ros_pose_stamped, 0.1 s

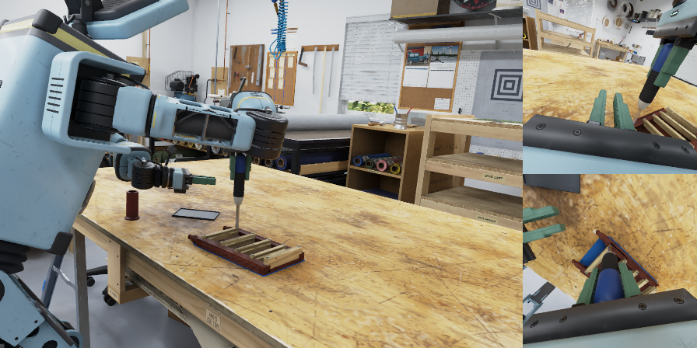R 512 -144 190, 0 0 -100, 87 -49 0, 32. L 497 -27 154, 87 -49 -7, -49 -87 2, 14. Base. Camera -310 -1119 447, 67 72 -19, 74 -67 6
right_pose: {position: {x: 0.5118, y: -0.1443, z: 0.1903}, orientation: {x: -0.864, y: -0.504, z: -0.001, w: 0.001}}
right_gripper: {position: 0.0321}
left_pose: {position: {x: 0.4969, y: -0.0270, z: 0.1540}, orientation: {x: 0.708, y: -0.180, z: 0.658, w: 0.180}}
left_gripper: {position: 0.0137}
base: {forward: 0.0000, left: 0.0000, turn_left: 0.000}

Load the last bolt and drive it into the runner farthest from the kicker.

right_pose: {position: {x: 0.5118, y: -0.1442, z: 0.1845}, orientation: {x: -0.864, y: -0.504, z: -0.001, w: 0.000}}
right_gripper: {position: 0.0001}
left_pose: {position: {x: 0.4973, y: -0.0272, z: 0.1541}, orientation: {x: 0.709, y: -0.180, z: 0.658, w: 0.180}}
base: {forward: 0.0000, left: 0.0001, turn_left: 0.000}
